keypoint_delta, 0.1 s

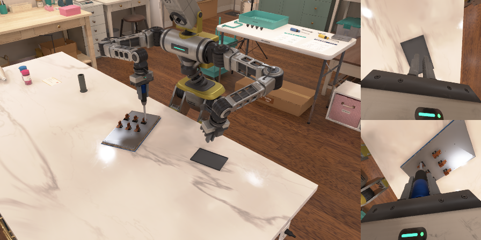R -187 741 1367, 2 100 -2, -71 0 -71, 31. L 127 810 1096, -16 94 31, 89 0 47, 11. Base. Camera 1683, 0 54 84, 100 0 0

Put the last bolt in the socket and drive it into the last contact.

R500502500479499478523499522 L500500500500500500500500500 B500500500
